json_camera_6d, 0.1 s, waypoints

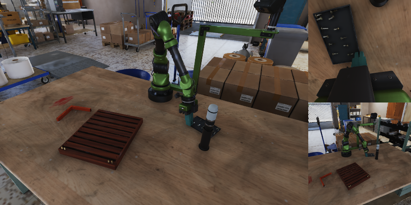R 186 107 880, 13 90 42, -74 37 -56, 3. Camera 586, 1 -84 -54
{"arm": {"position": [0.186, 0.107, 0.880], "rotation": [0.663, 0.241, -0.709, -0.738, 0.369, -0.565], "gripper": 0.003}}

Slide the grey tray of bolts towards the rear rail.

{"arm": {"position": [0.117, 0.110, 0.880], "rotation": [0.638, 0.266, -0.723, -0.763, 0.349, -0.544], "gripper": 0.007}}
